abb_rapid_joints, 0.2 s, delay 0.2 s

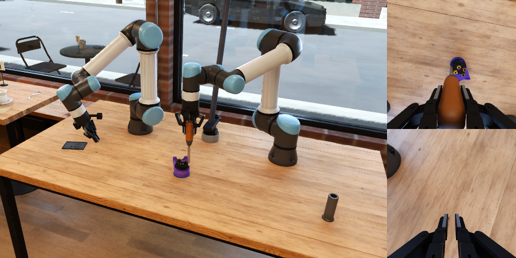R joints -38 1 125 101 83 27, 406 -488 858, -25 34 -90, 91 41 -10, 13. L joints 35 4 101 106 90 45, 399 16 1001, -1 0 -100, 17 -99 0, 35. Camera 1699 484 1664, -85 -30 -43, -35 94 4
T_ROB_R: MoveAbsJ [-38.3,0.9,125.2,101.5,83.3,27.1], vmax, fine, tool0;
T_ROB_R: g_MoveTo 13.0;
T_ROB_L: MoveAbsJ [35.2,4.4,101.2,105.6,89.9,45.1], vmax, fine, tool0;
T_ROB_L: g_MoveTo 34.7;

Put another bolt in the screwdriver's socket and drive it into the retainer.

T_ROB_R: MoveAbsJ [-47.7,-3.5,130.8,119.7,89.3,23.3], vmax, fine, tool0;
T_ROB_L: MoveAbsJ [35.0,3.9,101.9,106.5,89.4,44.9], vmax, fine, tool0;
T_ROB_L: g_MoveTo 24.9;
